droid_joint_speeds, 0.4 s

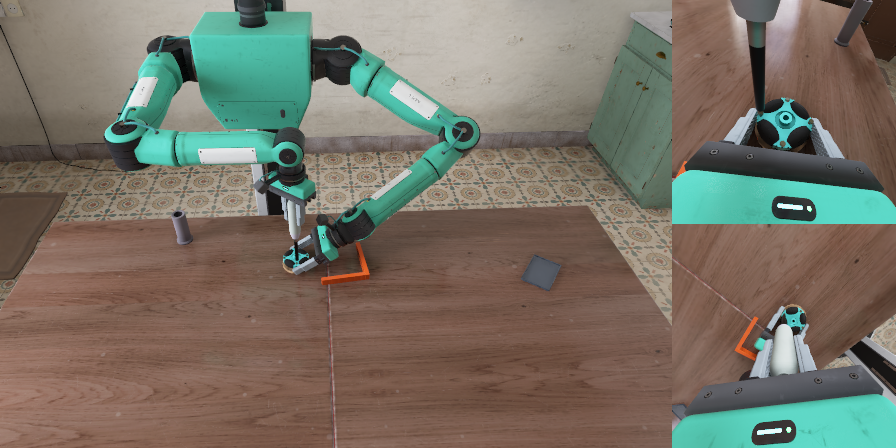R joints 85 2 -88 91 -96 92 -56, 499 127 197, 0 -1 -100, -58 -82 0, 30. L joints 53 57 -93 109 -60 19 -73, 469 120 17, 14 -84 -52, -99 -16 0, 77. Torso joints 633. Base. Camera 1443 240 989, -76 -1 -65, 0 100 0

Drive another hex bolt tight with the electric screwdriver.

[-0.02, 0.00, -0.02, 0.00, -0.02, -0.02, 0.00, 0.82, 0.00, 0.00, 0.00, 0.00, 0.00, 0.00, 0.00, 0.44, 0.000, 0.000, 0.000, 0.000]
